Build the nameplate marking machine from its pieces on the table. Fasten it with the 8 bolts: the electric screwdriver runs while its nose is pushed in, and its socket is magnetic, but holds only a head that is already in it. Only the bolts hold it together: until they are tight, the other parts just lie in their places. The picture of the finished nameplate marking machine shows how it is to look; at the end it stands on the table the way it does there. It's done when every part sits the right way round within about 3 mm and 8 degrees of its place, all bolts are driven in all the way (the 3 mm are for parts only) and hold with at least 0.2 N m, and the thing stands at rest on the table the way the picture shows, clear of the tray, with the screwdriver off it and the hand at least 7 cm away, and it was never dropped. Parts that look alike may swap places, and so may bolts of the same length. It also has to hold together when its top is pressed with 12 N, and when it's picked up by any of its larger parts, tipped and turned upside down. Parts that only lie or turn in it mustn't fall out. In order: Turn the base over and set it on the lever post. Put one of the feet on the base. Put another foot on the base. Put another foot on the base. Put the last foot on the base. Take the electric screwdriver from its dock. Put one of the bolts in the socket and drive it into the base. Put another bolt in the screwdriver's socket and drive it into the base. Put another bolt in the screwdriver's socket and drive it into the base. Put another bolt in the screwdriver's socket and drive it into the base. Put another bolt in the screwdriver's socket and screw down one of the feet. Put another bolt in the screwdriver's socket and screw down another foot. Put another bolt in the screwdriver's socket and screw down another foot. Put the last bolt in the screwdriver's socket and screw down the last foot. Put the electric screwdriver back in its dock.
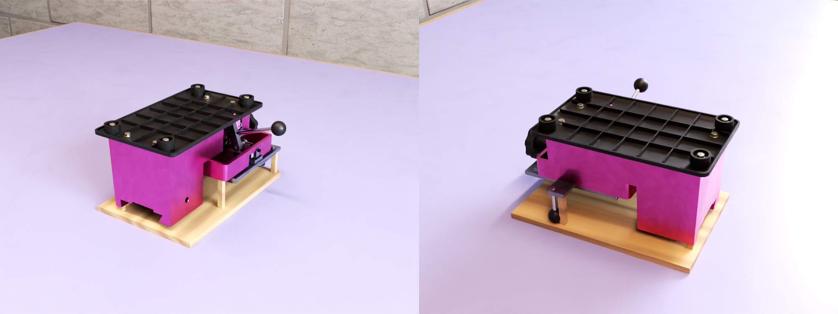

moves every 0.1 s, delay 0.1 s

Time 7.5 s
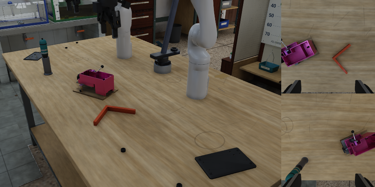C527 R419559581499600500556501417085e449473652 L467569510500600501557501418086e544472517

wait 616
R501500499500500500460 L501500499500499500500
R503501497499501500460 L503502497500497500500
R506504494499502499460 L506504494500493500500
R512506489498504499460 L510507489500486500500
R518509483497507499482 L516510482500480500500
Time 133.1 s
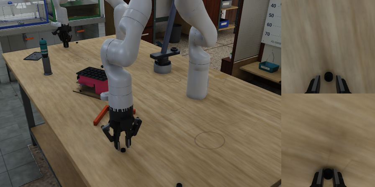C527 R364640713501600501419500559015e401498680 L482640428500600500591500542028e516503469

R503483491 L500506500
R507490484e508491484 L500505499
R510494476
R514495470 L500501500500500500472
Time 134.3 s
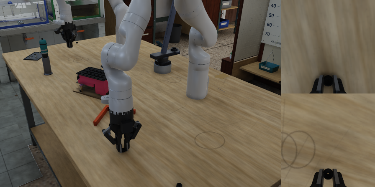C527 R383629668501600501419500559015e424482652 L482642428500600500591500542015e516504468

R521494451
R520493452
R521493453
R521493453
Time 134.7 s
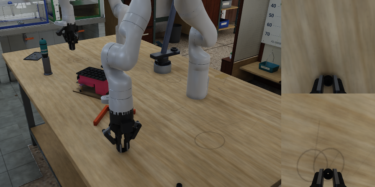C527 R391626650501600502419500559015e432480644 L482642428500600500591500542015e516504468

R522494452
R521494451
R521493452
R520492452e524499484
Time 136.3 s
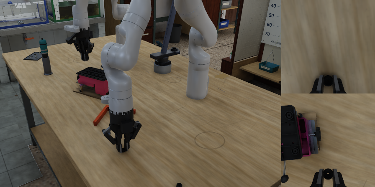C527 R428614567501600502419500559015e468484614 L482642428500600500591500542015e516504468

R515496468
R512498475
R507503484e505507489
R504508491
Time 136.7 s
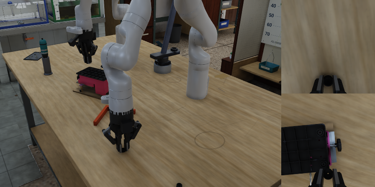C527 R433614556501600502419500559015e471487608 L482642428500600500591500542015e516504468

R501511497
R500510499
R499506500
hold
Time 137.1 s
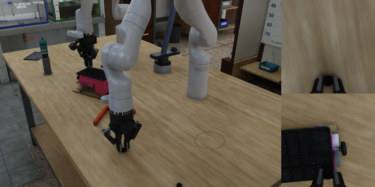C527 R433618555501600502419500559015e471489606 L482642428500600500591500542015e516504468

hold
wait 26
R500501500
R500502500
R500503501
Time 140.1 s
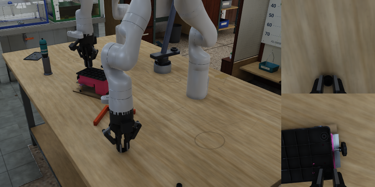C527 R433618555501600502419500559015e470489606 L482642428500600500591500542015e516504468

hold
R500502500
hold
R500501500500500500515
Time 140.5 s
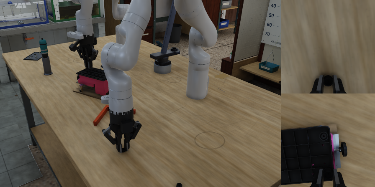C527 R433619555501600502419500559015e470489605 L482642428500600500591500542015e516504468

R500501500500500500504
hold
hold
hold
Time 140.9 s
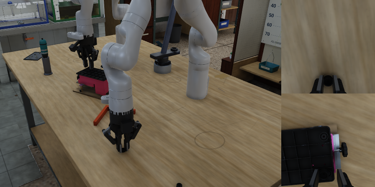C527 R434619554502600501419500559024e470489605 L482642428500600500591500542015e516504468

R498500502
hold
hold
hold
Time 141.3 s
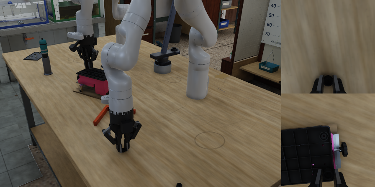C527 R433619555501600502419500559019e470489605 L482642428500600500591500542015e516504468

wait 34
R500499500 L500499500
R500495500 L500495500
R499491501 L499490500
R499488503 L499485501
R497488507500499500500 L498482504e502489512
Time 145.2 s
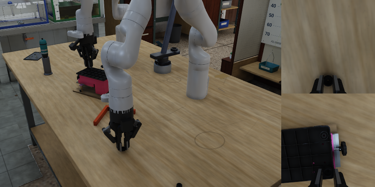C527 R433616555501600502419500559019e471488608 L482640428499600500591500542015e517502469

R495493514 L497484511
R491500522500499500509 L496489517500500500500
R489503531500498500500 L494493525
R486504537500498500500 L491492532
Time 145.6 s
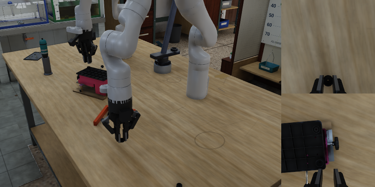C527 R430614562501600502418500558019e468484613 L481634434499600500591500542015e517497476

R483505544500498500500e491490519 L488490540
R481505547500498500500 L488488545
R481505549500498500500 L487488547
R482504549500497500500 L487488548
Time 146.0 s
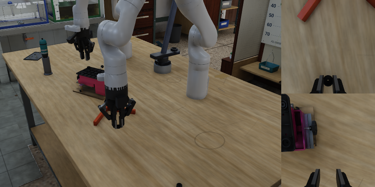C527 R423616581501600501417500555028e464480622 L476629451499600500591501542015e516491488

R482505549500497500500 L487488548
R482505549501498500500 L487488548
R483505550501498500500 L487488548e498489532
R483504550500497501500 L487488548
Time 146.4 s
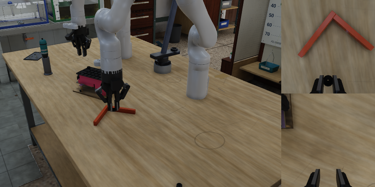C527 R416619602502600502414501552028e457477631 L471624472499600500591501542015e516485501

R483505550500497501500 L486488548
R483505550 L487489548
R483505550501498500500 L486488548
R483505550501497500500e484500512 L487488548
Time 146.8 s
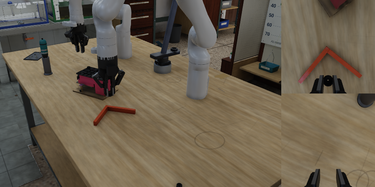C527 R409621624501600501413501549028e451475640 L465619492499600500591501542015e516482513

R483506550501497500500 L487488547
R485506551501498500500 L487489545
R484506550500498501500 L488490541
R485506550500497501500 L491492536
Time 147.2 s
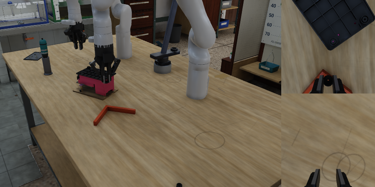C527 R402623645501600501411500545028e443475646 L460614512499600500591501542015e517481522

R485506551501497500500 L493494527
R485506552501498500500 L494497520
R485505551501498500500e476506518 L497504512
R486505550501497500500 L499511506500500500500
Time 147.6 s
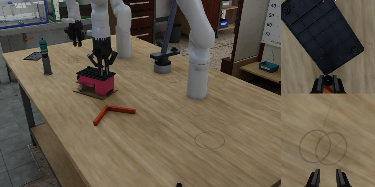C527 R396625667501600501409500541028e433477655 L457612523499600500591501542015e516481525

R487505550 L500512502
R486505551500498500500 L499508500
R486505551500497500500
R487505551500497500500 L500501499
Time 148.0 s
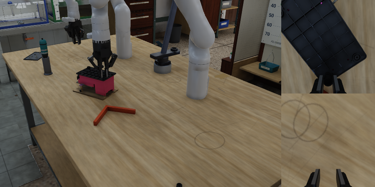C527 R390628688501600501407500537028e424481667 L457616524499600500591501542015e514482525

R487505551500498500500e481511527 L500500500
R487505552500498501500
R488506551500497500500
R488505550
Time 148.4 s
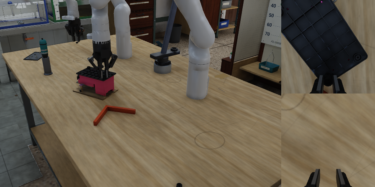C527 R385629707501600501406500534028e418485676 L457617524499600500591501542015e514482525

R488505550500498500500
R489505550500497501500e487516529
R489505545
R490505539501498500500
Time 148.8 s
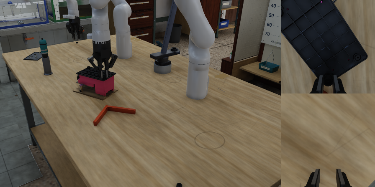C527 R380632731501600501405500530028e410493692 L457617524499600500591501542015e514482525

R493504531
R495505522500499500500
R497510514
R498515507
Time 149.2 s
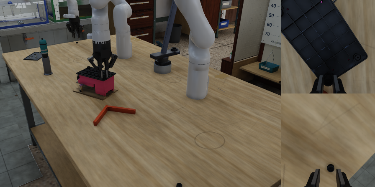C527 R377634743501600501404501528028e407498700 L457616524499600500591501542015e514482525

R499515503
R500510502
R501505500
R500502499
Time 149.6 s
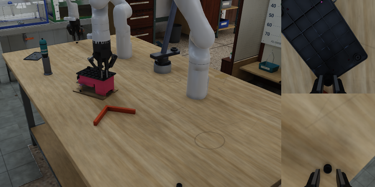C527 R377640745501600501404501528028e406501702 L457616524499600500591501542015e514482525

hold
hold
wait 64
R500501500 L500501500
R500502500 L500502500
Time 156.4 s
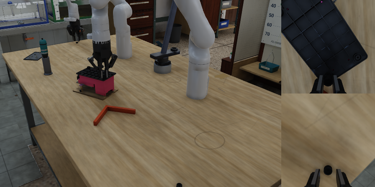C527 R377640744501600501404500528028e406500702 L456617524499600500591501542015e514482525

R500505500 L500503500
R500507500 L499503500
R500507499
R500505499 L500502500
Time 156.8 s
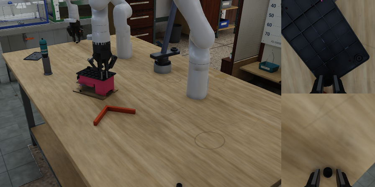C527 R377642744501600501404500528028e405502703 L456618524499600500591501542015e513483525

R500503500 L500501500
hold
hold
R500500500500499500472 L500500500500500500514
L500500500500500500505
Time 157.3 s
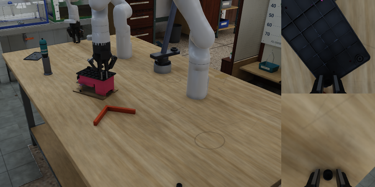C527 R377643744501600501404500528028e404502703 L456618524499600500591501542015e512483525

hold
hold
hold
hold
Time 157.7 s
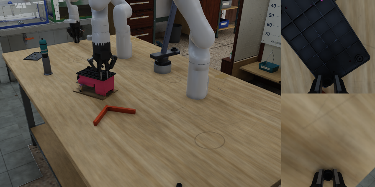C527 R377643744501600501404500527015e404502703 L456618524499600500591501542020e512483525

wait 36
R500496500 L500497500
R500492500 L500492500
R500486499 L501488498
R501482497 L502487495500499500500
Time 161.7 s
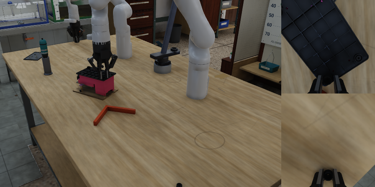C527 R377641744501600501404500527015e406500702 L456616524499600500591501542021e515482525

R502483492 L506492489500497500500
R504490485 L508498483500496500508e507497498
R506495476 L514504474500494500500
R507496469 L517505467500493500500
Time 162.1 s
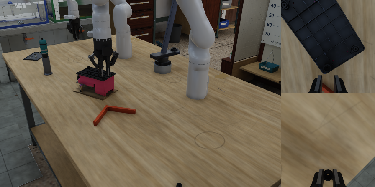C527 R378635740501600501404500528015e409496697 L459613518499600499589501546024e518480524

R509496461 L521506460500491500500
R511495455e509484470 L523506456500490500500
R511494452 L524506453500490500500
R512495451 L524507453500490500500
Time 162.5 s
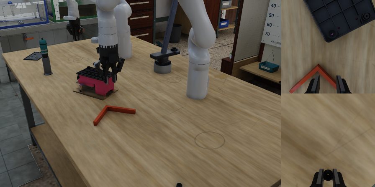C527 R382633722500600501404500527015e413489685 L468616501499600499582501557028e521479517

R512495450 L523507453500489500500
R511494450500500500500 L523508454500489500500
R512494450 L522508453500490500500
R513494451 L523507453500490500500
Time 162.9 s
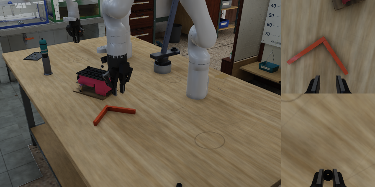C527 R387631701501600502404500528015e420483673 L478619480499600499572501569028e522480507

R512494451e518490469 L523507453500490500500e500506480
R511494450 L523507454500490500500
R512495450 L524507454500490500500
R512495451 L524507453499489500500
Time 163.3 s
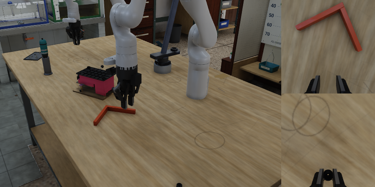C527 R392628680501600502404500528015e428479660 L488622460499600500561501579028e523483497

R511494451 L524507453499489500500
R511494450 L524507454500490500500
R512494450 L524507454500490500500
R512494450 L524508454500490500500
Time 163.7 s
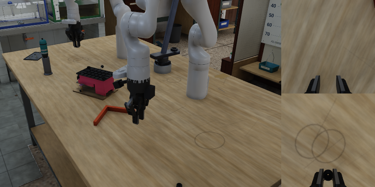C527 R397626659501600502404500528015e437477650 L498625440499600499548501588028e524488485

R512494450e521498477 L523507453500490500500
R512495449 L523506453500490500500
R512494449 L522507454500490500500
R512494450 L523508455500489500500e502519473
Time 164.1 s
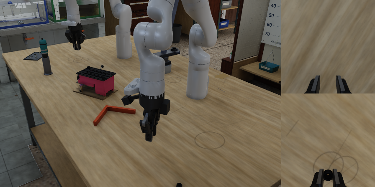C527 R402624637501600502404500528015e445476640 L508628420499600500534501594028e527495472

R512494451 L524508455500489500500
R512494451 L523507455499490500500
R512495451 L522507458499491500500
R512495450 L519506463500492500500
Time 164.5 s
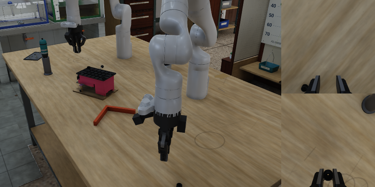C527 R407621616500600502404500528015e452477633 L517631401499600499519501598028e529503460

R512495450 L516505470500493500500
R512494450 L511505477500495500500
R511494451e511507478 L506509485499497500500
R511493450 L504514492
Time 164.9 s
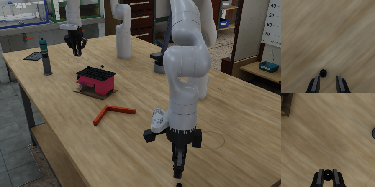C527 R412619595500600502404500528015e456480625 L523633389500600500510500599028e531510453

R512494451 L502515497
R513495450 L500512500
R512496451 L499506500
R512496450
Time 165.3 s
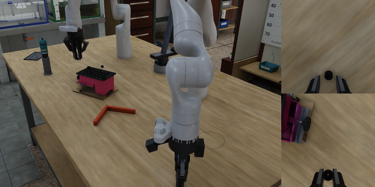C527 R417616574500600502404499528015e460484615 L524639387500600499509501600028e531513451

R512496451e509515474
R512495452
R510495456
R509495462
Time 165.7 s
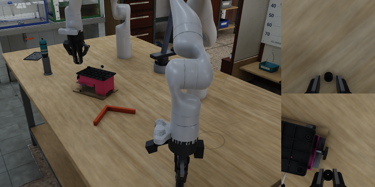C527 R422614553500600502404499528015e463490604 L524639388500600499509501600028e531513451

R508497470
R505499477
R503504485
R502510492
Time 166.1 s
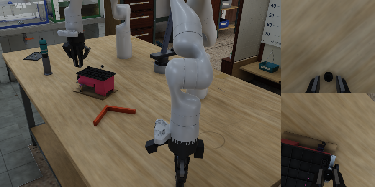C527 R424613541500600502404499528015e464495599 L524639388500600499509501600028e531513451

R500511497
R500510500
R500506500
R500502500
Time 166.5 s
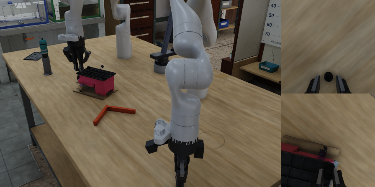C527 R425617540500600502404500528015e463496597 L524639388500600499509501600028e531513451

hold
hold
hold
hold
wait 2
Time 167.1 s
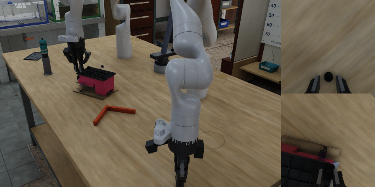C527 R425617540500600502404500528015e463496597 L524639388500600499509501600028e531513451

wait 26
R500501500 L500501500
R500502500 L500502500
R500503500 L500505500
R500502500 L500507500
R500502500 L500507500
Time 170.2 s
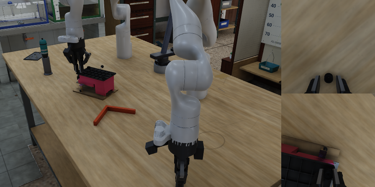C527 R425618540500600502404500528015e463497597 L524641388500600499510501600028e531514450

R500502500 L500504500
L500502500
hold
hold
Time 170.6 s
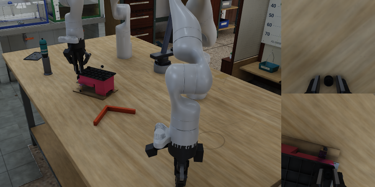C527 R425619540500600502404500528015e463497596 L524642388500600499509501600028e531514450

R500500500500500500514 L500500500500499500472
R500500500500500500504
hold
hold
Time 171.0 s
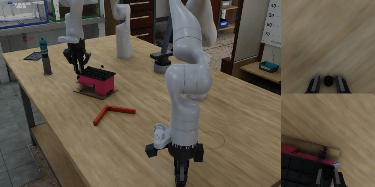C527 R425619540500600502404500528020e463497596 L524642388500600499509501600016e530514450

hold
hold
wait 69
R500497500 L500497500
R500492500 L500492500
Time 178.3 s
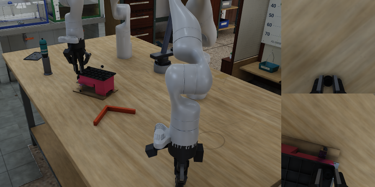C527 R425619540500600502404500528019e463497597 L524642388500600499509501600016e530514450

R500483499 L499485501
R500476499 L499481503
R500467499e505491510 L496484510
R500460501 L494489517
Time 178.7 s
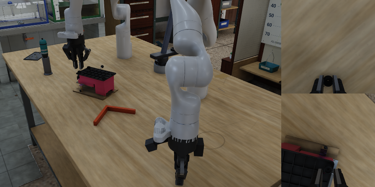C527 R425611540500600502404500528020e464493600 L524636389500600499509501600015e531509454

R498458503499503500500 L490493525
R495462507497507500500 L488494531e489483522
R491468511494513499500 L484494539
R489473514491518499540 L482493545
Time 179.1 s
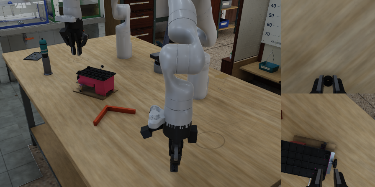C527 R423594541500600498406501534020e465486610 L519633400499600499509501600016e527502463

R483482520489524499540 L481492547
R481486524486529497540 L481492548
R477489528483533495535 L481493549
R477489529482534493500 L480492549
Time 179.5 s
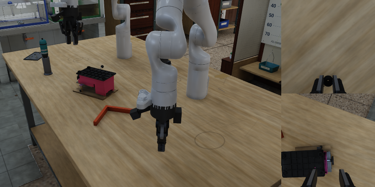C527 R416586551499598480426513566060e466477627 L511630421500600499509501600016e524493477

R477491529482534490500 L480493549
R476492529481533488500 L481492547
R477494528482530488500 L483493545e493488532
R479496526484527487500 L483494541
